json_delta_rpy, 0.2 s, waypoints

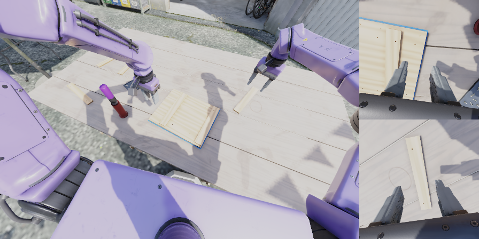R 640 -257 898, 0 0 -100, 50 87 0, 58. L 448 227 886, 0 -1 -100, 30 95 -1, 41. Base. Camera 115 15 1326, 49 11 -86, 22 -97 0

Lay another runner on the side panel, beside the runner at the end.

{"right": {"position": {"x": 0.1, "y": 0.0, "z": -18.2}}, "left": {"position": {"x": -0.1, "y": -0.3, "z": 0.3}}}
